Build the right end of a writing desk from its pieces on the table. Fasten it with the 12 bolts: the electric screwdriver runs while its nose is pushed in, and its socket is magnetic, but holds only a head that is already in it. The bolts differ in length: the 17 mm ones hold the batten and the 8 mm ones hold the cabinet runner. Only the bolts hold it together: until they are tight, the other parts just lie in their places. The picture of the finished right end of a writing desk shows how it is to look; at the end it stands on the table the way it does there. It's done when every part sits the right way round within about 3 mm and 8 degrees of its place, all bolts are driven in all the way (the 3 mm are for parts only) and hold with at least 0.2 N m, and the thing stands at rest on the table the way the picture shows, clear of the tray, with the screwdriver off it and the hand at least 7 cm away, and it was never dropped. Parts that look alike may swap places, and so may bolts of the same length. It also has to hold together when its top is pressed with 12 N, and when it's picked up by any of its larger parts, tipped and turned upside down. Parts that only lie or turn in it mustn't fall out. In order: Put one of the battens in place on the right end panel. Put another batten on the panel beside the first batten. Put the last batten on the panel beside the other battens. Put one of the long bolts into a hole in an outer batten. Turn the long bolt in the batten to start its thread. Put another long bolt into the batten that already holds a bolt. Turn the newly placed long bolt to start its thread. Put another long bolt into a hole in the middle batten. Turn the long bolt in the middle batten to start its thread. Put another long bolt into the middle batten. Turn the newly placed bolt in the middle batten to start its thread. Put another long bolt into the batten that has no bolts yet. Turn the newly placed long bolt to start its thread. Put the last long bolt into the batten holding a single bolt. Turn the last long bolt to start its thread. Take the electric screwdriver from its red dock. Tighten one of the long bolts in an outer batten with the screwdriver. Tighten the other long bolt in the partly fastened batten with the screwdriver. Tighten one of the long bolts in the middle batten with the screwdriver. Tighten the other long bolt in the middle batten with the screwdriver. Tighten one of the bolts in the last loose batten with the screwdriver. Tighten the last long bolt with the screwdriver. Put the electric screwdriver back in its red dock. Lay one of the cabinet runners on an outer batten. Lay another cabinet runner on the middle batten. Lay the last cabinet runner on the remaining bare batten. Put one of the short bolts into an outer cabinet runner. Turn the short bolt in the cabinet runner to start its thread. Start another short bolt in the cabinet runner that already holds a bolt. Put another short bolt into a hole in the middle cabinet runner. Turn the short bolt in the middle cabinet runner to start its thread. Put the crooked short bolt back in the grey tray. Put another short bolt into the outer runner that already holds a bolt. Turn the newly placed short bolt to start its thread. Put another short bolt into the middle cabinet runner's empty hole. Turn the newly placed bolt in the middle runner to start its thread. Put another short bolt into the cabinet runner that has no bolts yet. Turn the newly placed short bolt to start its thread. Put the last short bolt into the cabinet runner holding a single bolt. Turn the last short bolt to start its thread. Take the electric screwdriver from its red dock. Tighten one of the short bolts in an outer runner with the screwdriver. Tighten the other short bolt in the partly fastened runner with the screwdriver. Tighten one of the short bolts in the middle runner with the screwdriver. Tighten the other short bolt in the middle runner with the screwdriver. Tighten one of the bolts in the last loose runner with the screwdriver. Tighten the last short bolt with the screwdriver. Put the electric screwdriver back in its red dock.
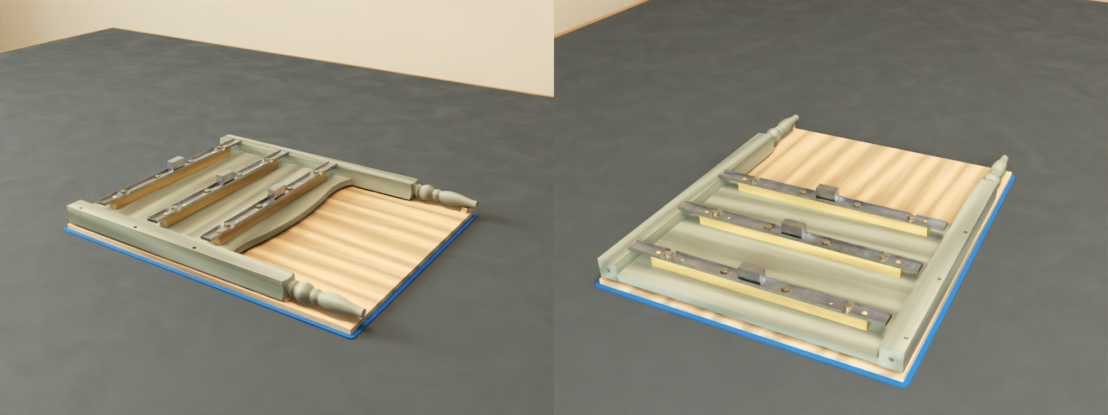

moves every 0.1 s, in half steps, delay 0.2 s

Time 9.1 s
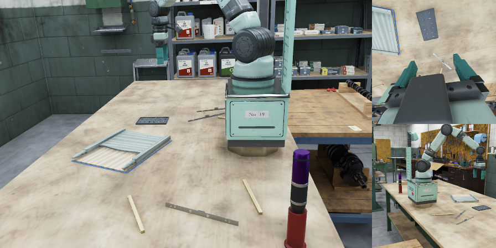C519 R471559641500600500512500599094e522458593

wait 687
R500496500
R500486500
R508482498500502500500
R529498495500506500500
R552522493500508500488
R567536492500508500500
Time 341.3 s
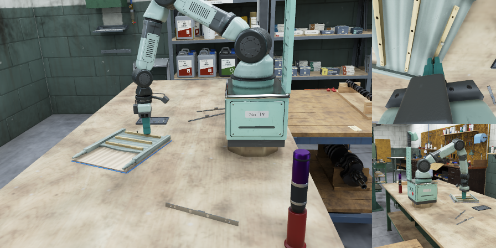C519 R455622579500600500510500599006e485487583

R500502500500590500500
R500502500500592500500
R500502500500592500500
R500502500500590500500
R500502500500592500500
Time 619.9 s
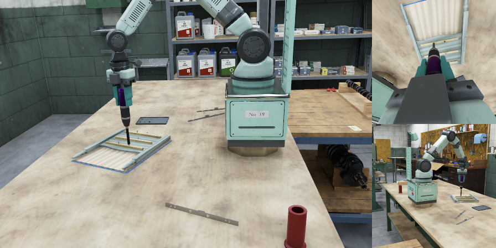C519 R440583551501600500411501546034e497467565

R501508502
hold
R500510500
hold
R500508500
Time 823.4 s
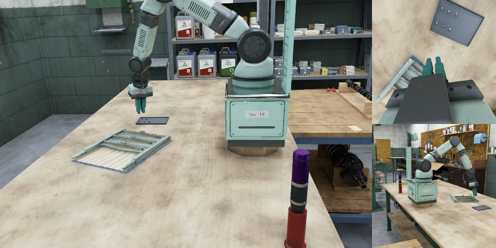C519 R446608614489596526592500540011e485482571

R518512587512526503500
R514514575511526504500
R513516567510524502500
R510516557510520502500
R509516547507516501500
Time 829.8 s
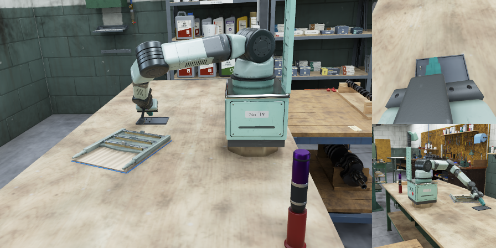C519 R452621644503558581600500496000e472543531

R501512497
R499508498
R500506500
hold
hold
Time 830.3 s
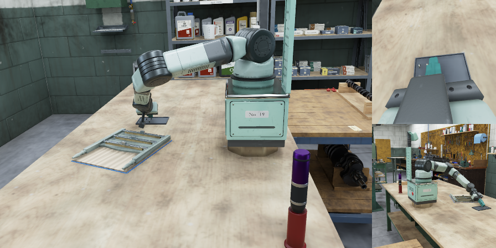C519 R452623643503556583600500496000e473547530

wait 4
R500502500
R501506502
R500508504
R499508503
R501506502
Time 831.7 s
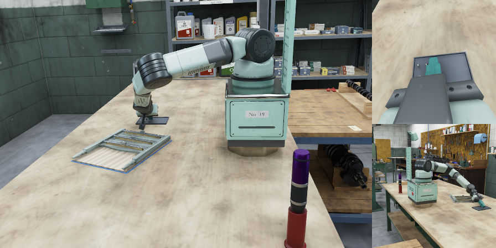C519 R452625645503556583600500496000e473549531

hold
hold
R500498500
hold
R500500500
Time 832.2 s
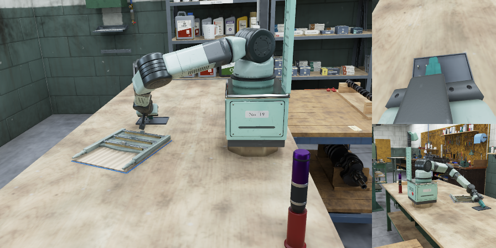C519 R452625645503556583600500496000e473549531

hold
hold
hold
R500500500500500500511
hold
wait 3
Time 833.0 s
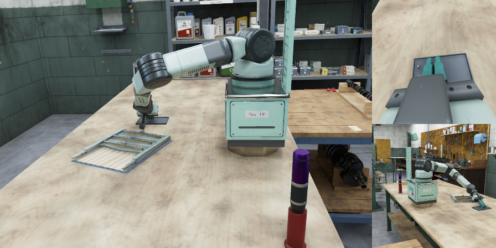C519 R452625645503556583600500496011e473549531

R499500503
R500500504
R500500504
R499500503
hold
hold
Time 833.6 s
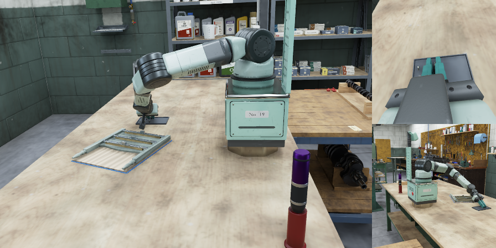C519 R452625646503556583600500496011e473549532

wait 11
R502500499
hold
hold
hold
hold
hold
hold
hold
hold
R500502500
hold
hold
hold
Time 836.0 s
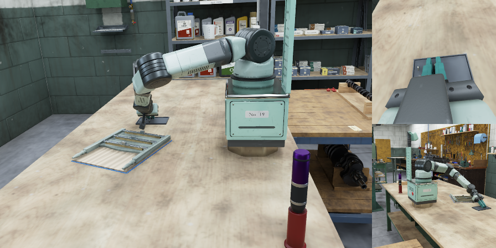C519 R452625646503556583600500496011e473549532

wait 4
R500500500500500500497
hold
R500500500500500500509
R500500500500500500497
hold
hold
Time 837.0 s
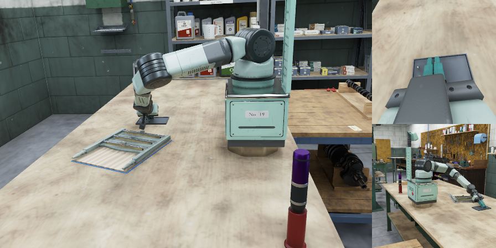C519 R452625646503556583600500496007e473549532

hold
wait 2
R500500500500500500509
hold
hold
R500500500500500500509
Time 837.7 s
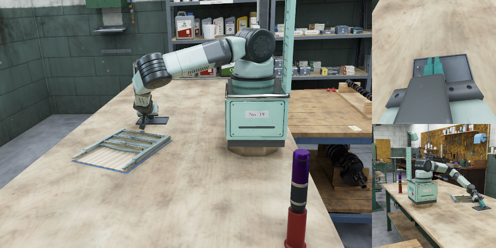C519 R452625646503556583600500496006e473549532

hold
hold
hold
hold
hold
hold
R500500500500500500507
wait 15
R500490500
R500480500
R498466496487498502500
R498458492474494502500
R495456480462488499500
R489458468453482499500
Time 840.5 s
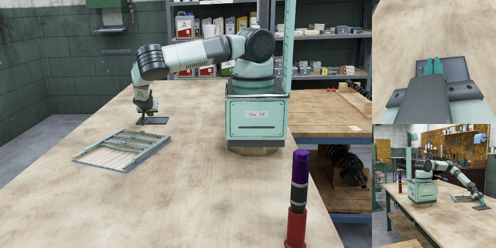C519 R452619645501563578600500498006e470534537

R483464455447476497500
R479470448446468495500
R476474442449460491500
R476480441452456488500
R474486442457452485500
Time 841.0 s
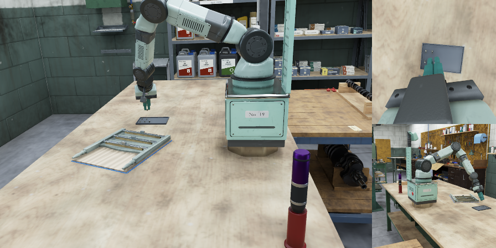C519 R448610633491591541597499524006e480491569

R476492442463448484500
R478496442467444483500
R480498441473442482500
R481500443478442482500e506518539
R481504447482440482500
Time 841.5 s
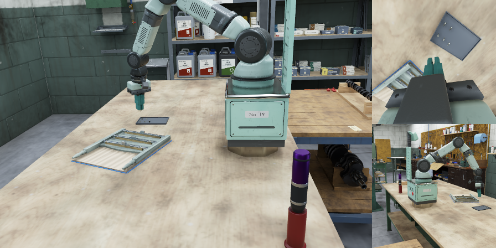C519 R442607617495600507574499567006e490485590

R482504453487440482500
R483506455491438482500
R483506455495436485500
R485510456496436487500
R486510458498438487500
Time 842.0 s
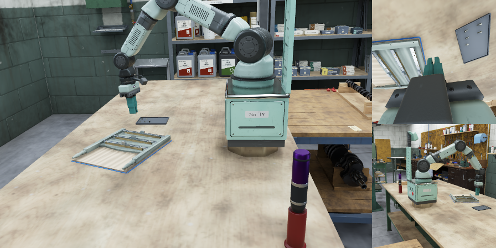C519 R437608604511599498525500597006e486491592

R485510460499438489500
R485510460501436493500
R488512466502438495500
R490514469502438495500
R491516473502440495500
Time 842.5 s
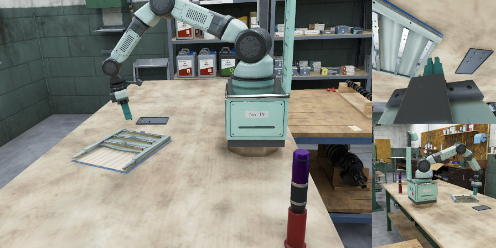C519 R433611593519598508461500592006e481496586

R491516478503444496500
R493516481502448499500
R496516487502456499500
R497516488502460499500
R496514493500470500500
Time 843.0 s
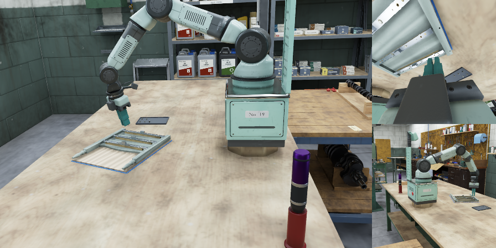C519 R432616588515597518423500563006e478499581

R499512498500478500500
R502510499500482500500
R499510498500486500500
R499508498500490500500
R500504500500494500500
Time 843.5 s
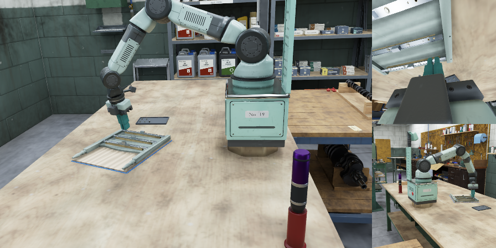C519 R431619587512597520413500549006e478500580

R500502500500496500500
hold
R500500500
hold
hold
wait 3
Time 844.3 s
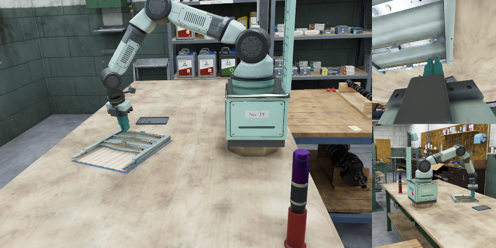C519 R431619587511597521411500546006e478500580

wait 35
R503502501
R505506502
R505506502
R504504503
R504502503
R503502501
R500502500
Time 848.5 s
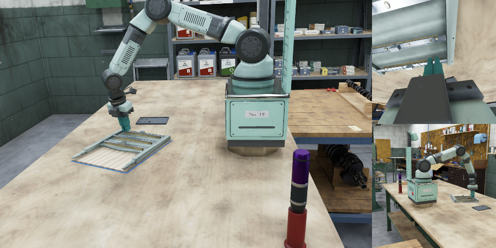C519 R432620587511597521411500546006e477500580

hold
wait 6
R500502500
hold
R502502499
R500502500
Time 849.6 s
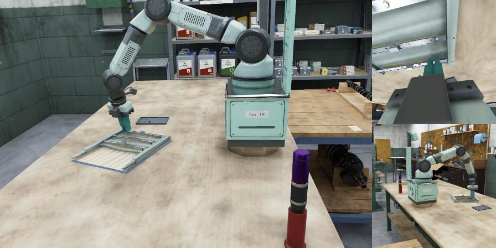C519 R432621587511597521411500546006e477501580

R500502500
R500504500
hold
R500500500
hold
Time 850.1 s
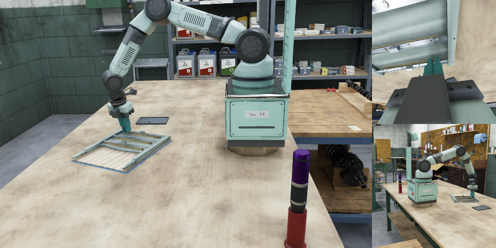C519 R433621587511597521411500546006e477501580

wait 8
R497500504
R494500505
hold
hold
R499502498
R499504498
R500504500
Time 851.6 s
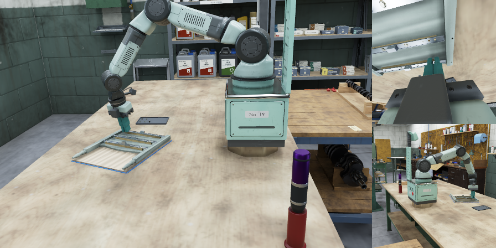C519 R432621588511597521411500546006e477501580

hold
R500502500
R500504500
hold
hold
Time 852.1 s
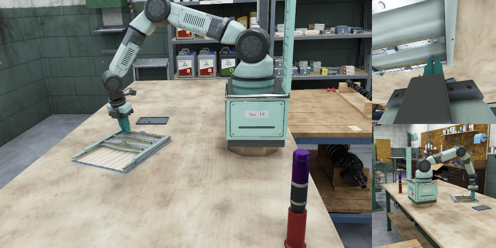C519 R432622588511597521411500546006e477502580

R499502498
hold
R500500500
hold
hold
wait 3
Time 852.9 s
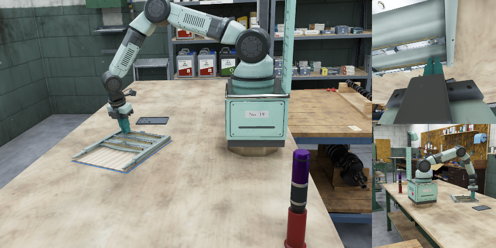C519 R432622588511597521411500546006e477502580

hold
hold
R500500500500500500514
R500500500500500500509
hold
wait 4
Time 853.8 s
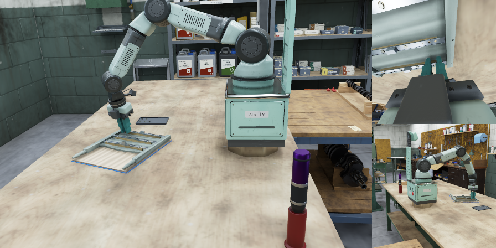C519 R432622588511597521411500546015e477502580

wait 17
R500500500500500500504
R500498500497500504500
R500498500492500506500
R501496502486500507500
R504496503480500510500
R504494507478492511500
R504494507478478511500
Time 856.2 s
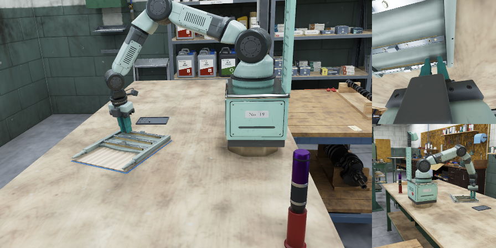C519 R432622588506599512411500546019e480500587

R503496505483458506500
R504500505492438502500
R503502505498426501500
R502500504498418501500
R502500504500416500500
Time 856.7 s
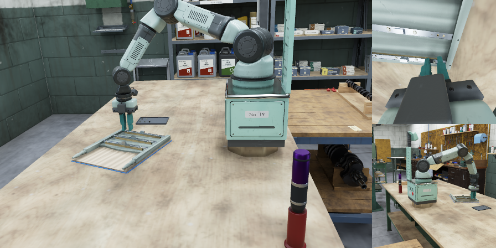C519 R433621590500600500400500503019e485501600

R501502502500418500500
R500502500500420500500
R498502501500422500500
R500504500500434500500
R500504500500452500500
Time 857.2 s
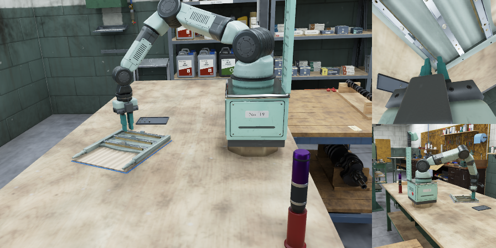C519 R433621590500600500426500433019e488505607

R500502500500472500500
R499500498500490500500
R500500500500498500500
hold
hold
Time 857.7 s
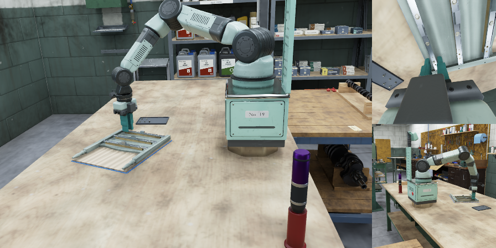C519 R433622590500600500444500417019e488506608

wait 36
R500500500500500500497
hold
hold
R500500500500500500497
hold
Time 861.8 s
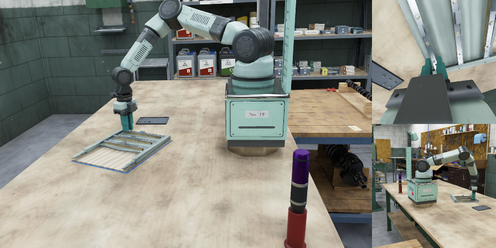C519 R433622590500600500444500417016e489506608

R500500500500500500497
hold
R500500500500500500497
hold
hold
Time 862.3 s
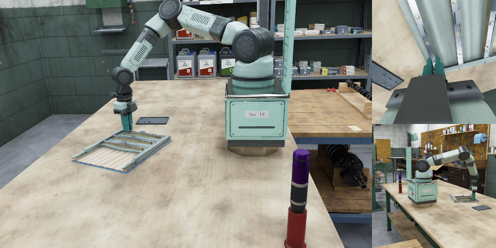C519 R433622590500600500444500417005e489506608

hold
hold
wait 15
R500502500
hold
R500504500
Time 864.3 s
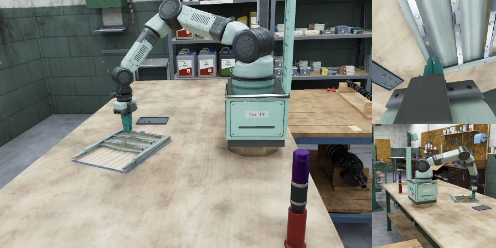C519 R433622590500600500444500417005e489506608

R500504500500508500500
R500504500500522500500
R500502500500544500500
R500502500500568500500
R500502500500586500500
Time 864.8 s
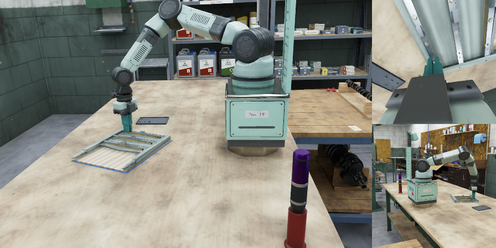C519 R433622590500600500435500424005e488505607

R500504500500592500500
R500502500500596500500
R500502500502596499500
R500504500502596499500
R500504500500596500500
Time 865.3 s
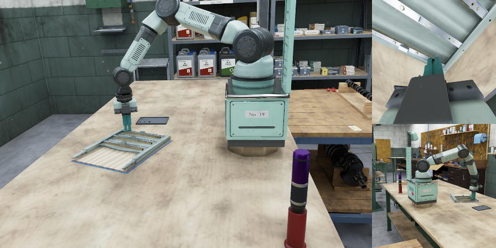C519 R433622590500600500400500495005e485501599

R500502500500596500500
R500502500500594500500
R500502500500596500500
R500504500500594500500
R500504500500594500500
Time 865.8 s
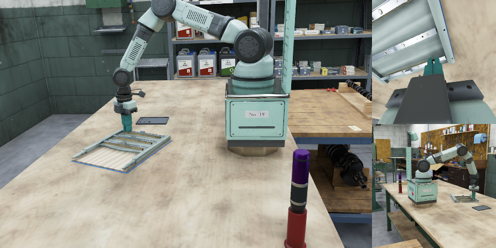C519 R433622590500600500434500575005e482498591

R500502500500596500500
R501502502500594500500
R501502502500596500500
R501502502500596500500
R501502502499594498500
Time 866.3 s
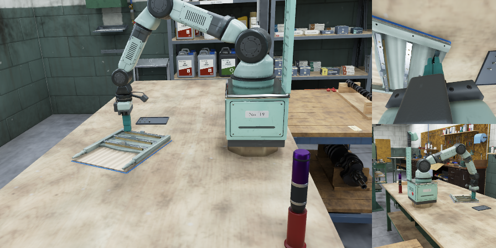C519 R433622590500600500525500597005e479497582

R501502502501594497500
R501502502502596499500
R501504502502596499500
R501502502500594500500
R501502502500594500500
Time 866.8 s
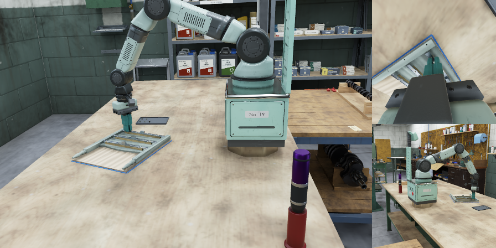C519 R433622590500600500587500550005e477497573

R501502502502594499500
R501504502502594499500
R501502502503596501500
R501502502503594501500
R501502502500596500500
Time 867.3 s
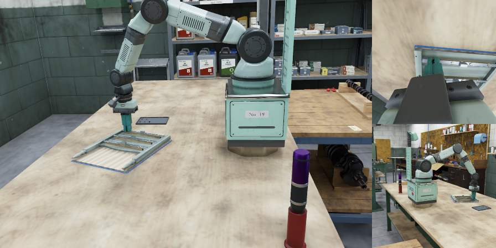C519 R433622590500600500590500456005e475499564

R501502502500594500500
R501504502502594499500
R502502499502594499500
R500502500502592499500
R500502500502592499500
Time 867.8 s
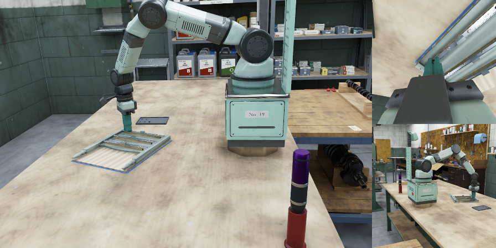C519 R433622590500600500522500402005e474502555

R500502500500588500500
R500502500500568500500
R500502500502548499500
R500502500502524499500
hold
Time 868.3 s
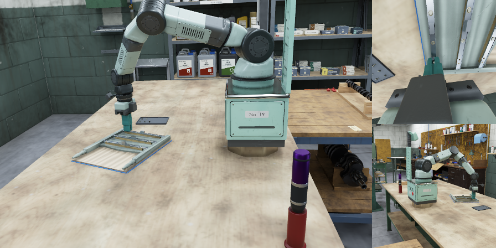C519 R433622590500600500457500410005e473506548

hold
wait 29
R500502500500500500497
hold
hold
R500500500500500500504
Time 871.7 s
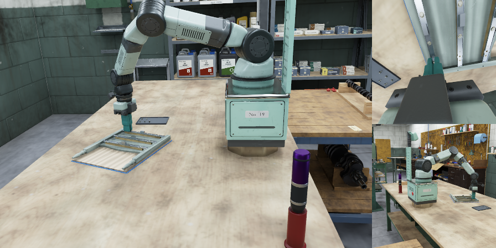C519 R433622590501600500451500413005e473506548

hold
R500498500
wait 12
R500496500500500500515
R500496500500500500509
hold
